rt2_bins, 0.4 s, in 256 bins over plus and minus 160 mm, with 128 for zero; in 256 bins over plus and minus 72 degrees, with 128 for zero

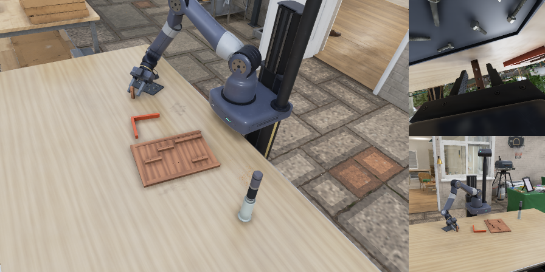R 429 -354 792, 70 41 -59, -50 86 1, 46. Base. Camera 844 817 1641, -44 -59 -68, -84 54 8

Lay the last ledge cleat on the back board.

0 132 131 130 105 169 124 149 128 128 128
